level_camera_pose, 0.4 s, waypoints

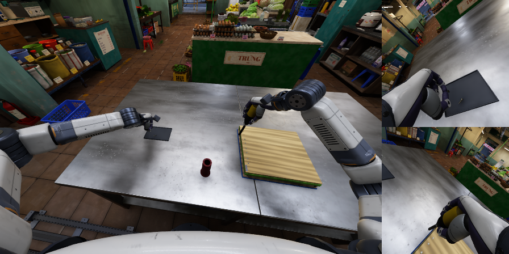R 260 397 412, -15 99 1, -22 -4 97, 27, tips 15 24 124, 24 65 125, 6 67 125, -10 43 56, -22 42 51. L -229 546 482, 3 100 4, 2 4 -100, 0, tips 18 -40 106, 20 -53 107, 7 -45 65, -10 -42 58, -21 -41 52. Base. Head 0 48. Camera 598, 0 74 67, 100 0 0
R565599353485599501478496597027t500500500i500500500m500500500r500500500l500500500 L443636371503600504502504400000t500500500i500500500m500500500r500500500l500500500 B500500500 E500500

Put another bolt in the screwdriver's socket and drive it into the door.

R535586354456589510497487599012t503529490i498487496m500488496l501499501 L454621368542591495487501401001t501497499i500503498l501501501
